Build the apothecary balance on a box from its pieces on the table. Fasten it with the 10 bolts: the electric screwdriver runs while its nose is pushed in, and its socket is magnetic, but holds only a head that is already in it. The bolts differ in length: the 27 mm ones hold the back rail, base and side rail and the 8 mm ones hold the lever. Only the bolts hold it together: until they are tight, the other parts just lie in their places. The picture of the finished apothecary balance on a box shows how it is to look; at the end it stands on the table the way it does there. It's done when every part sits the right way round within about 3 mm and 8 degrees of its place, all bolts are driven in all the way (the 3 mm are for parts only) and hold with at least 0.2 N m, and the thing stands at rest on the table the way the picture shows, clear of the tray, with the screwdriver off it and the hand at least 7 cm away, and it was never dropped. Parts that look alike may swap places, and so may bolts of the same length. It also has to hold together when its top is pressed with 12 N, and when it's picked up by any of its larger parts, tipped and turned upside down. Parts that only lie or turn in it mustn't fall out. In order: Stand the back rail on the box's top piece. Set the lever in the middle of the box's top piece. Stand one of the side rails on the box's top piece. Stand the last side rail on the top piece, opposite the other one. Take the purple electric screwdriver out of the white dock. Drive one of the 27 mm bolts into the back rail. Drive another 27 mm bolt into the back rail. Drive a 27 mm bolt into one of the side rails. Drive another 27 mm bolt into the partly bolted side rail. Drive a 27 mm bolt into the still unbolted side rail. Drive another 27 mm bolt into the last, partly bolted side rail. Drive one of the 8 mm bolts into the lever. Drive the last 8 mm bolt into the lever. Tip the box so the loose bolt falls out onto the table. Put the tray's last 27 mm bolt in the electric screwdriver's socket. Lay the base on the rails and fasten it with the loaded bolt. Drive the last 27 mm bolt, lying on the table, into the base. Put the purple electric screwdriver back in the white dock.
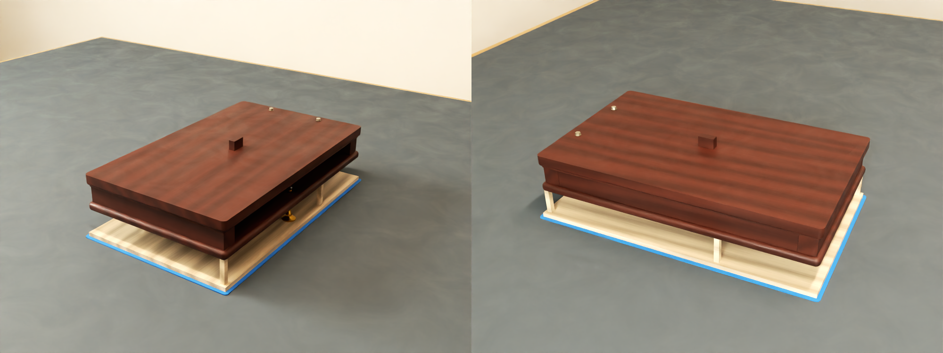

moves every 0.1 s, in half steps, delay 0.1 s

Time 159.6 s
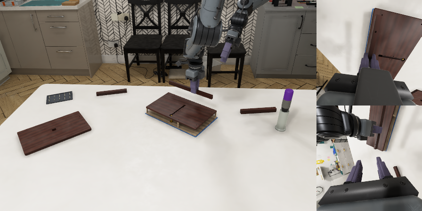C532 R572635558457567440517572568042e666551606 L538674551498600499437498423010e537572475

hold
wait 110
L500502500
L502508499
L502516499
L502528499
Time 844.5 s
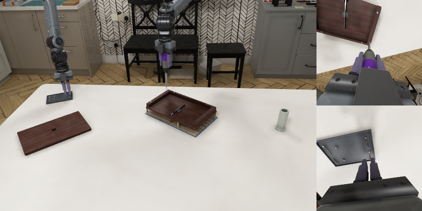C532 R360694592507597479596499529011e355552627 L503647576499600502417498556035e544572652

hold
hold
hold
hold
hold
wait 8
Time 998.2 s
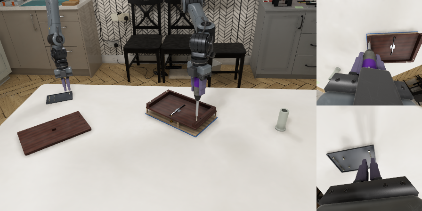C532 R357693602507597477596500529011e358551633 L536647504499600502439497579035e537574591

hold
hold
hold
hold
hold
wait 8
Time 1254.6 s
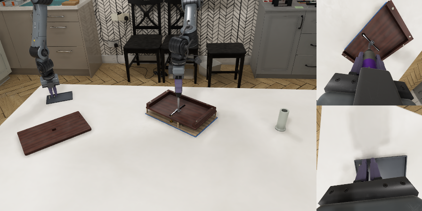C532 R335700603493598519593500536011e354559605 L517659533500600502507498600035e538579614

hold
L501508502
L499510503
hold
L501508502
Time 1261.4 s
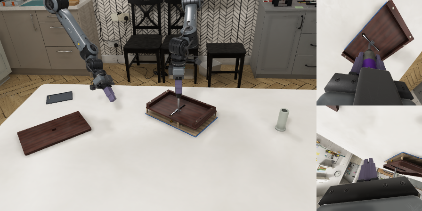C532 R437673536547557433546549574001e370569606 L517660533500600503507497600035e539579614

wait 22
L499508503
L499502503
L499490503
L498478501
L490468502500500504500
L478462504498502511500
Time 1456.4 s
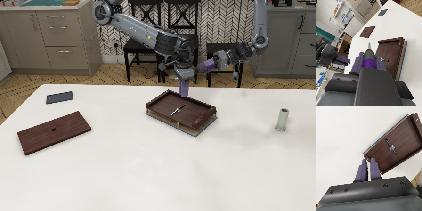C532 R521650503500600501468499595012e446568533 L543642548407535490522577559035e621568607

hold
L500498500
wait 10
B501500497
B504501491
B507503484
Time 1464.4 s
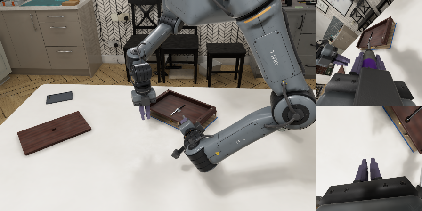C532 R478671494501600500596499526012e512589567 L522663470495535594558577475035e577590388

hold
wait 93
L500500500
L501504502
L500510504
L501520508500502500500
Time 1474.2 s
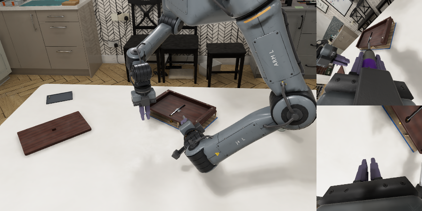C532 R478671494501600500596499526012e512589567 L522664470495535594558577475035e576590388

L502530512500504500500
L502538516
L501544519500502500500
L502542516500504500500
L502536510
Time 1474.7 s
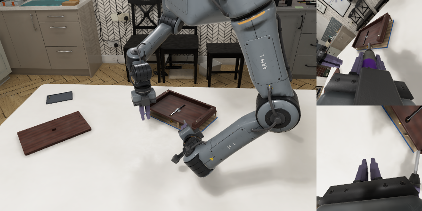C532 R478671494501600500596499526012e512589567 L523675474497535594558577473035e569594391

L501530504500502500500
L503526501
L503522501
L502516499
L501510497
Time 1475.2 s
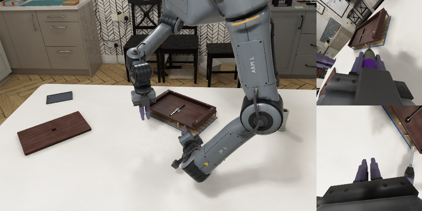C532 R478671494501600500596499526012e512589567 L523682475498535594557577473035e561597393

L499506498
hold
L500500500
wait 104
L499500503
L498502507
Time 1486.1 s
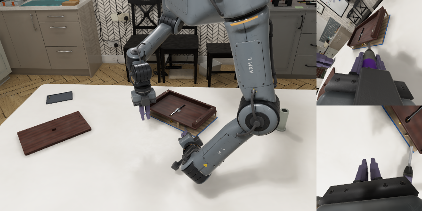C532 R478671494501600500596499526012e512589567 L523684475498535594557577473035e559598393

L498506516
L497508525
L496510529
L498510527
L499510526
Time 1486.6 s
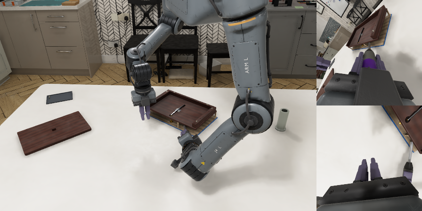C532 R478671494501600500596499526012e512589567 L522686480498535594557577473035e556599397

L499510526
L498506522
L500504517
L502502510
L501500508
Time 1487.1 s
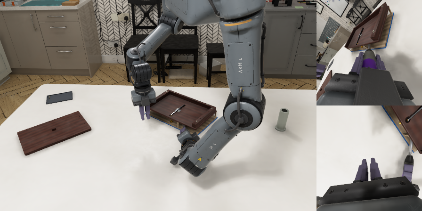C532 R478671494501600500596499526012e512589567 L522688486498535594557577473035e553600401

L500500506
L501500508
L500500506
L500500504
hold
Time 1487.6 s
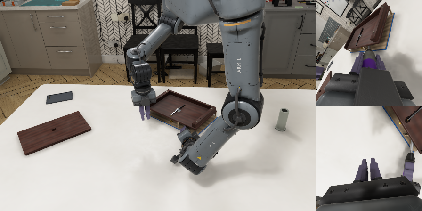C532 R478671494501600500596499526012e512589567 L523689489498535594557577473035e552600402

hold
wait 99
L498500501
L496500500
L494500500
L494500500
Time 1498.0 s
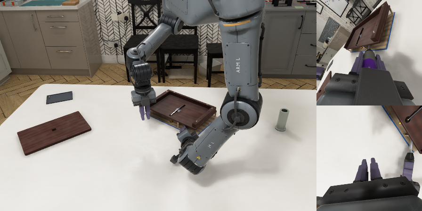C532 R478671494501600500596499526012e512589567 L522689489498535594557577473035e551600403

L494500500
L496498500
L496498500
hold
L497498499
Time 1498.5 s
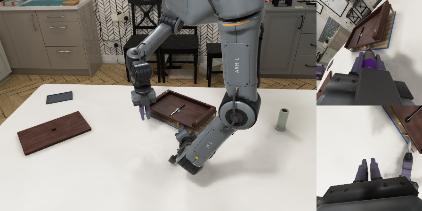C532 R478671494501600500596499526012e512589567 L521689489498535594557577473035e550600403

L497498499
L497498499
L496498500
L496498500
L496500500
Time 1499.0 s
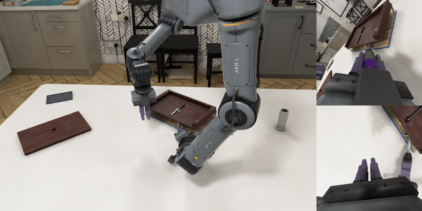C532 R478671494501600500596499526012e512589567 L520689489498535594557577473035e550600402

L496500500
hold
hold
L500498500
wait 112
L502498499
L503498497
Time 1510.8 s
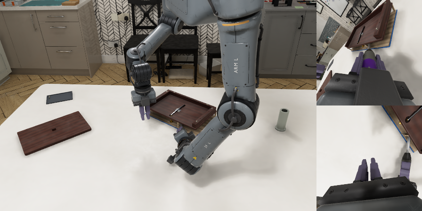C532 R478671494501600500596499526012e512589567 L519689489498535594557577473035e549600403

L503498492
L502496489
L502492484
L502492478e514498492
L502490471
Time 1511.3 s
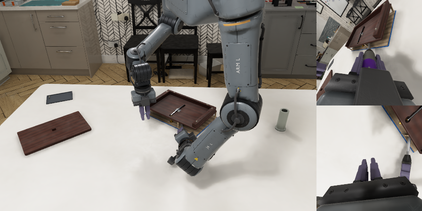C532 R478671494501600500596499526012e512589567 L520688486498535594557577472035e551600401

L500486468503500501500
L501486463
L501486463
L502478467
L501468470
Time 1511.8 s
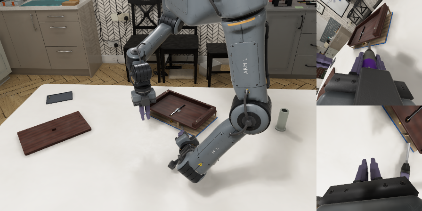C532 R478671494501600500596499526012e512589567 L520685477498534594557578473035e556599395

L500456472
R500502500 L497446475
R503502501500502500500 L498444477497496497500
R506502504500506500500 L498450477493492494500
R511502506500510500500 L495462476491488493500
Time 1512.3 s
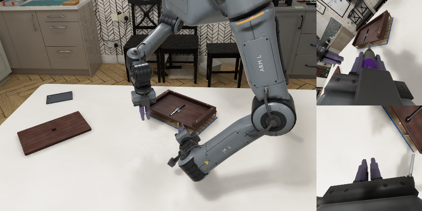C532 R478672494501600500597499526012e511589567 L519672469498536593558577472035e568594388

R514504509500514500500 L490474474487486490500e549476500
R518504512500518500500 L488484468482482486500
R520504514500520500500 L486492465479478485500
R524506512500522500500 L486496463479478485500
R521506511500522500500 L486496465479478485500
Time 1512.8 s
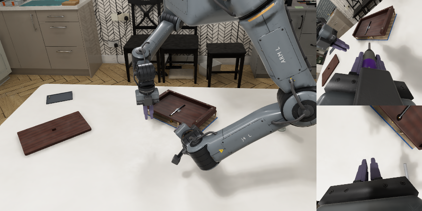C532 R482673496501600500599499512012e513586571 L517666461489551585570565471035e582587387

R520504512500520500500 L489492466478478483500
R522504513500520500500 L491492465478478483500
R522506513500520500500 L489492466479478485500
R520506514500520500500 L487492466479478485500
R520504514500520500500 L487494466477478485500e523484525
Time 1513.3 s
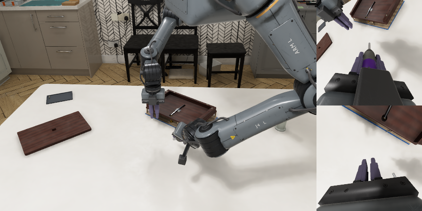C532 R488674500501600500600499491012e515582576 L514665451482570569585547476035e591580389

R524504512500522500500 L486496465477478485500
R524504512500522500500 L488496464478478483500
R522504513500520500500 L487494460478478483500
R520504514500520500500 L489492459479478485500
R520506514500520500504 L491492461477478485500
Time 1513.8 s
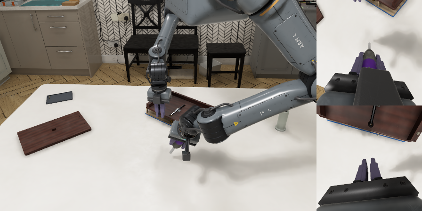C532 R495675504501600500596499471012e517579580 L510663441481586548595528487035e596577395

R521506511500520500500 L492492462477478485500
R520506512500520500500 L491492465479478485500
R520506512500520500500 L490492463478478483500
R522506513500520500500 L490492463476478483500e492508495
R521506511500520500497 L491490465477478485500
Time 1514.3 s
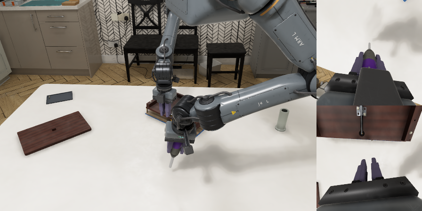C532 R500677507501600499588499453016e519576583 L508661430488596525599512504035e596577399

R520506512500520500500 L493490464479478485500
R520512512500520500500 L494490464479482485500
R518520512500516500507 L496490467482484488500
R516530509500512500500 L497492475487488490500
R515540505500508500500 L498494488493492494500
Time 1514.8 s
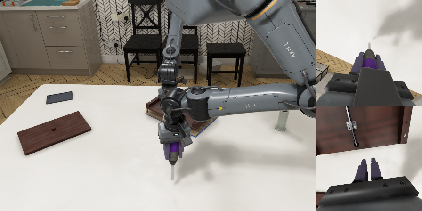C532 R506680511501600499578499438013e522574584 L506659420499600504598500522035e589581385

R508544505 L499498496497496497500
R503544503
R499540503
R496534501 L501498502
R498528501 L501498502498500501500
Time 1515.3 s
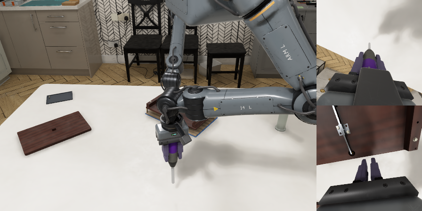C532 R508692512501600499576499435013e524578580 L505659419502600500597498526035e586583383

R501522502 L500498500
R501514502
R501510502
R500506500
hold
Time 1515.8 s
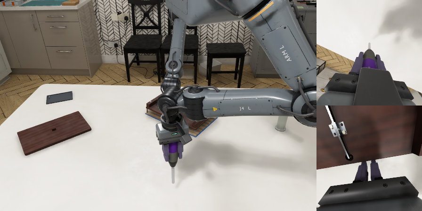C532 R508697513501600499576499435013e524580577 L506659419502600500597498526035e585583380

hold
hold
hold
hold
hold
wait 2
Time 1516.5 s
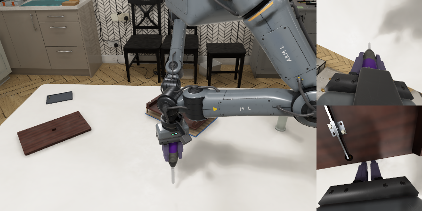C532 R508698512501600499576499435013e524581577 L506659419502600500597499526035e585583380

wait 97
R501502502
R499504503
R500508504
R499510503
R500508500
R501508497
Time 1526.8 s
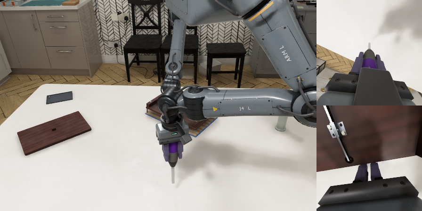C532 R508699513501600499576499435013e524581576 L506659419502600500597499526035e585583380

R501506497
R502504499
hold
hold
hold
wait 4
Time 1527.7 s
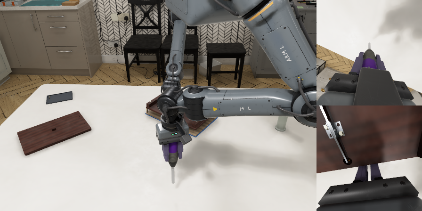C532 R508701513501600499576499435013e524582575 L506659419502600500597499526035e585583380

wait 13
R499500498500500500496
hold
hold
hold
hold
hold
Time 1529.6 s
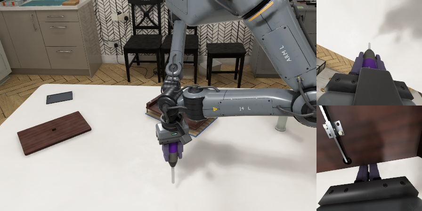C532 R508701513501600499576499435009e524582575 L506659419502600500597499526035e585583380

hold
hold
hold
R500500500500500500503
R500500500500500500503
R500500500500500500503
R500500500500500500503
R500500500500500500503
R500500500500500500503
R500500500500500500503
R500500500500500500503
R500500500500500500495
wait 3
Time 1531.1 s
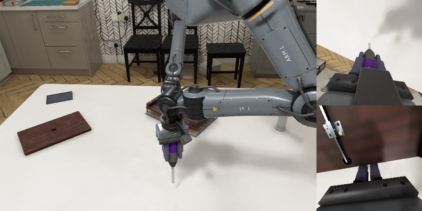C532 R508701513501600499576499435008e524582575 L506659419502600500597499526035e585583380

hold
hold
R500500500500500500495
hold
hold
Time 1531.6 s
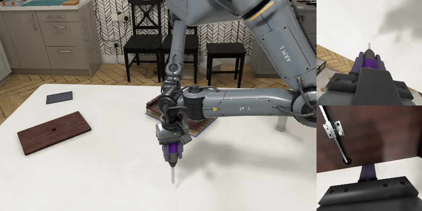C532 R508701513501600499576499435000e524582575 L506659419502600500597499526035e585583380

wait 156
R497498499
R497490499
R495482498
R494470496
R493456494
R492444495
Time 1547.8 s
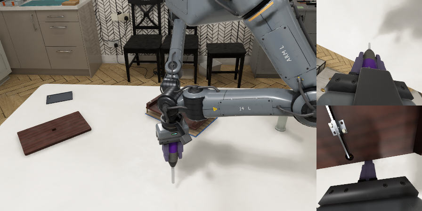C532 R507697512501600499576499435000e524580577 L506659419502600500597499526035e585583380

R493436494 L501498502503502501500
R493440492500496500500 L503500507505504502500
R490452491500490500500 L505502518508508505500
R485468489500486500500 L506504526513514510500
R482480488500484500500 L506506532517518515500
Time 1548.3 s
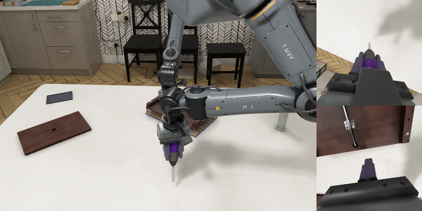C532 R505681510501600499578498438000e523575583 L506659421500600504597500522035e588582384

R482488488500482500514 L508506538521520515500e544476580
R480494488500480500506 L511506539521522515500e539476588
R479494489500480500507 L512508542522522517500
R480496488500480500500 L509506539522522517500
R480496486500478500500 L509504539523522515500
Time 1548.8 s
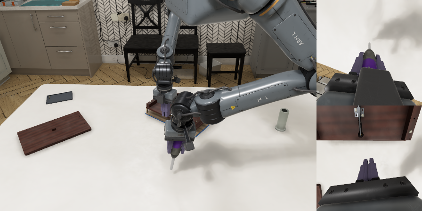C532 R500677507501600499588499452012e520576582 L508661431487596524599512504035e598576401

R480496488500478500500 L510504541523522515500
R480494488500480500500 L511504541524522517500
R479494489500480500504 L513502540524522517500
R476494488500480500505 L513502540524522517500e493506483
R477494490500480500500 L512502542524522517500
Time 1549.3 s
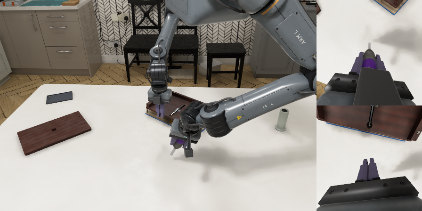C532 R494676503501600500596499471006e517579580 L512663442481586547595528488035e598576398

R479494489500478500500 L512502542522522517500
R480494486500478500500 L511502541522524517500
R482496486500480500500 L513504538524524517500
R480498486500480500500 L513504538523522515500
R480496488500480500503 L513504538523522515500
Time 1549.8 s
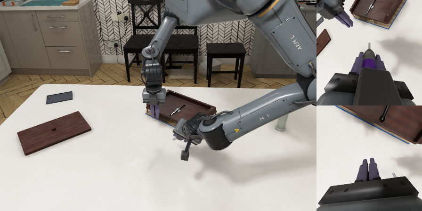C532 R488674500501600500600499491008e515582576 L515664454481570569585547476035e593580394

R480494488500480500500 L513504538522522517500
R478494487500478500504 L514504537522522517500
R478494487500480500500 L517502538524522517500
R480496486500480500505e486514480 L517502538523522515500
R480496486500480500500 L517504538521522515500
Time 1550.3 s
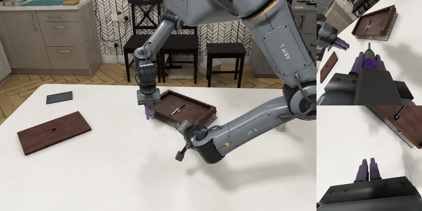C532 R482673496501600500599499511012e514586571 L519665465488550586570565472035e584586390

R483496489500482500500 L513512534518518514500
R486496491500486500500 L511522524514514509500
R492496495500492500500 L508534514509510507500
R495498498500496500500 L502544506506506504500e453522512
R497500499500498500504 L501546502
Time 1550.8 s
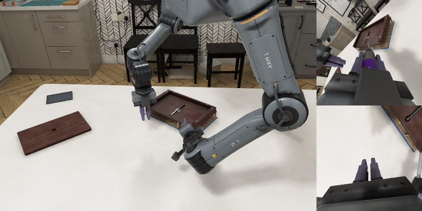C532 R478672493501600500597499526013e511589567 L523671473497535593558577473035e571593391

L502542499
R500500500 L503536497
L499528498
R500500500500500500497 L500518500
R500500500 L500512500
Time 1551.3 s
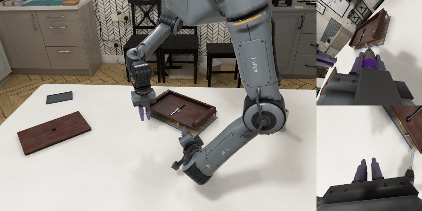C532 R478672493501600500596499527017e511589567 L523682473498534594557578473035e561597393

hold
hold
L500500500
hold
hold
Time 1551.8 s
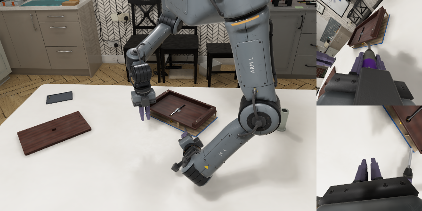C532 R478672493501600500596499527014e511589567 L523684473498535594557577473035e560598393

L500498500
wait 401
L500494500
L499488498
L500478496
L500466496
